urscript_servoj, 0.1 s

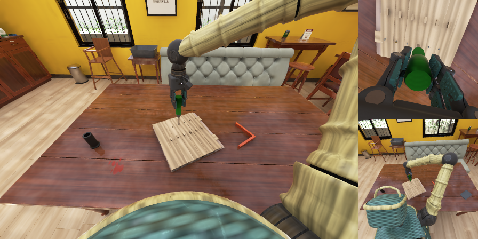R joints 145 30 42 116 -50 -64 47, 629 -113 189, 1 0 -100, -14 99 0, 36. Torso joints 456. Base. Camera 130 -17 550, 71 -14 -69, -20 -98 0
servoj([2.5375, 0.5256, 0.7364, 2.0202, -0.8754, -1.1110, 0.8290])
rq_move(174)
set_torso([0.456])
set_base([0.000, 0.000, 0.0000])

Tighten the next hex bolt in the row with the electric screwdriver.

servoj([2.5334, 0.5253, 0.7330, 2.0237, -0.8807, -1.1025, 0.8323])
rq_move(255)
set_base([0.000, 0.000, 0.0002])
